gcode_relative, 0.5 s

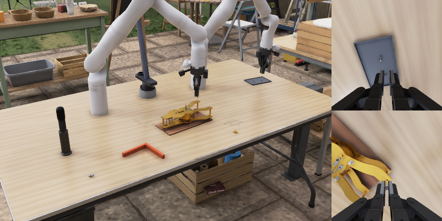R 345 106 125, 0 0 -100, -75 66 0, 5. L 204 722 87, -1 -5 -100, 95 -31 1, 10. Camera 1775 -952 876, -77 47 -44, 52 85 -1

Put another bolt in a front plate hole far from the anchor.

T1 G91 G1 X0.0 Y0.0 Z0.0 A0.0 B0.0 C0.0 S0.3
T2 G91 G1 X-9.1 Y21.0 Z-4.8 A1.7 B-0.4 C-0.5 S10.0
